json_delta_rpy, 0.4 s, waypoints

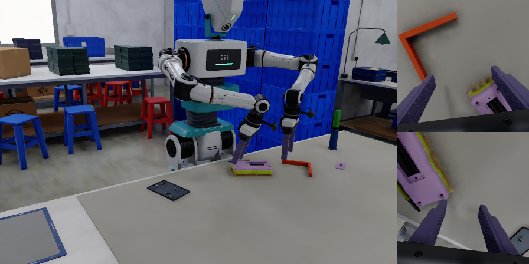R 419 -119 859, -26 -17 -95, 50 -87 1, 58. L 470 128 853, 0 0 -100, 50 -87 1, 102. Base. Camera 1436 -1003 1401, -79 53 -31, 55 83 3

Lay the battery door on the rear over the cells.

{"right": {"position": {"x": 0.6, "y": 0.8, "z": -3.4}, "rotation": {"roll": 0.1, "pitch": 0.1, "yaw": 0.0}}, "left": {"position": {"x": -0.3, "y": 0.4, "z": -3.2}, "rotation": {"roll": 0.1, "pitch": 0.2, "yaw": -0.1}}, "base": {"forward": 7.9, "left": 0.0, "turn_left": 0.0}}
